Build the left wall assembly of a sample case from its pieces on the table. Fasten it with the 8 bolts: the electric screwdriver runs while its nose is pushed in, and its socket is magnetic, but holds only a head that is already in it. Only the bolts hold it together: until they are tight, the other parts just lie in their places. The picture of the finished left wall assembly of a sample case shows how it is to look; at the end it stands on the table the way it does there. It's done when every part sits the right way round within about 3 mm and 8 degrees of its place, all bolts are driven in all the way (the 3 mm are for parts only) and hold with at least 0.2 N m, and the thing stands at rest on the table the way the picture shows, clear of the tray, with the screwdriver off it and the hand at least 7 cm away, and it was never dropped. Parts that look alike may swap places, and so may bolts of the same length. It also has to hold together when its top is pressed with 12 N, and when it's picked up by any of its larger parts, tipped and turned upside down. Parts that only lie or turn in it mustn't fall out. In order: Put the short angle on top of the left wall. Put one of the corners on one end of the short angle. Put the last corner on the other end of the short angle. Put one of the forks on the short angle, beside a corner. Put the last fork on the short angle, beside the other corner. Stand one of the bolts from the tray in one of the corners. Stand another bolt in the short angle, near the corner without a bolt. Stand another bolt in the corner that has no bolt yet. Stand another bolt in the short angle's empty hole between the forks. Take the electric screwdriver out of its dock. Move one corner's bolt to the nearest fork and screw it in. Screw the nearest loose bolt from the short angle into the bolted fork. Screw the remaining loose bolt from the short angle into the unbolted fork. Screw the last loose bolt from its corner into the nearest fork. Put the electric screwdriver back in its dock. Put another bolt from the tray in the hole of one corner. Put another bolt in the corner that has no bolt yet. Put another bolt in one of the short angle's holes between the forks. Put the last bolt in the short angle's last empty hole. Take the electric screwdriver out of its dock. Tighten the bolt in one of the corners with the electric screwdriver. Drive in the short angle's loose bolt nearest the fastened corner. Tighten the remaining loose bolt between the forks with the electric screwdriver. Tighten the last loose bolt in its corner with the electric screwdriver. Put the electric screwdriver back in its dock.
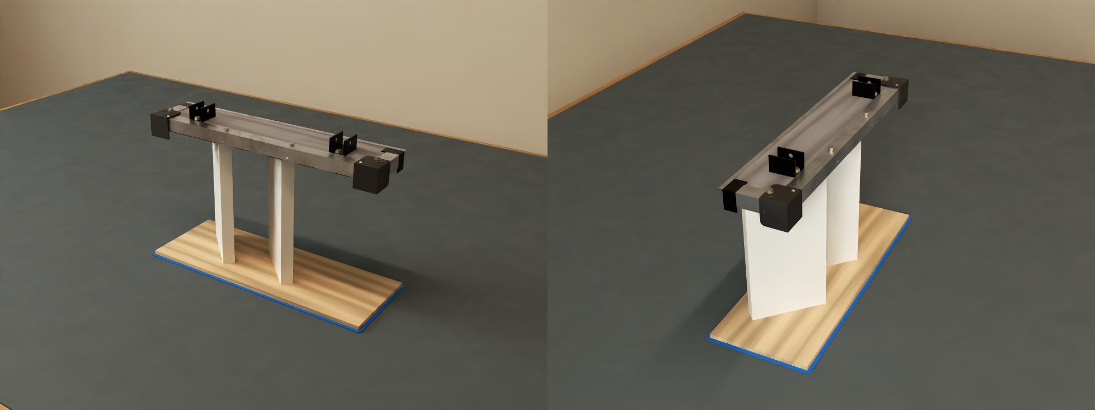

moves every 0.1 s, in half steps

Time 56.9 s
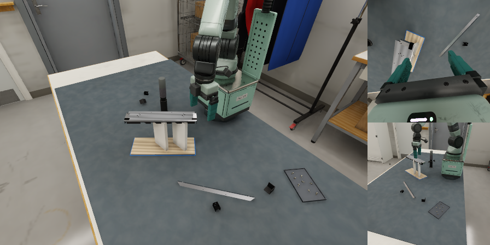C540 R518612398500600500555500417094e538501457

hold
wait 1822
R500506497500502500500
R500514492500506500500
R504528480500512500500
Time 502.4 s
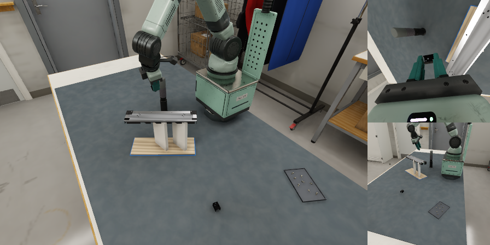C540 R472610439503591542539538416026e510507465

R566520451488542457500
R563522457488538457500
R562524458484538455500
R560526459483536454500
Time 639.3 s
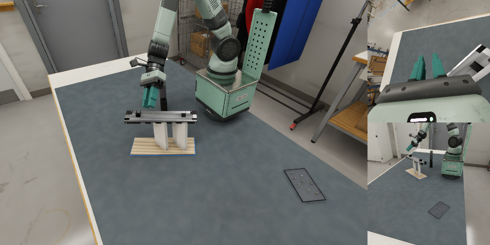C540 R470608399487561422428548550022e505505481

R557482435505542458500
R558488442506542459500
R559492446505542461500
R564496448505544461500
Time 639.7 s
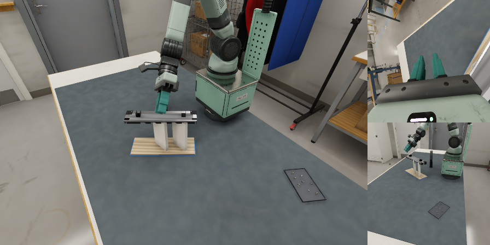C540 R482606387483569429463562569022e514502475

R563498451505544461500
R568500453505544461500
R570502455506544462500
R574506457506546462500
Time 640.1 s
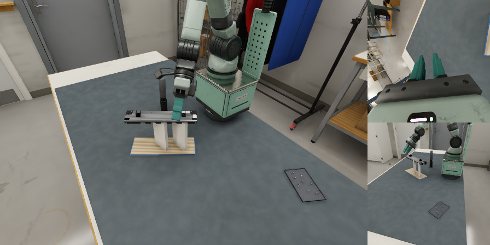C540 R496606377482577438504563577022e524501467

R573510464505546463500
R577512466506546465500
R580514466508546464500
R584516468508546464500
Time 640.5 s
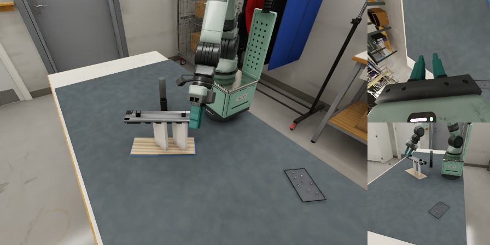C540 R512609371484584448545553572022e537501457

R585516472507546466500
R592520474510548467500
R590524478510548467500
R592530479512548468500
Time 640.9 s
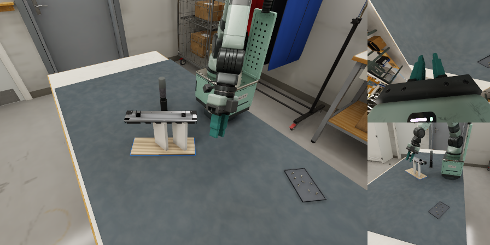C540 R530613366489590459578534553022e549504449

R593534484510548469500
R594538488513548470500
R595538492514550471500
R597542494517550471500
